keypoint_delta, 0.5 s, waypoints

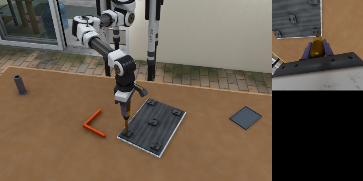R -36 724 737, 0 100 0, -34 0 -94, 35. Base. Camera 1671, 1 64 77, 100 -1 0

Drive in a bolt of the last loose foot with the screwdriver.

R499503499489500468513500532 B500500500
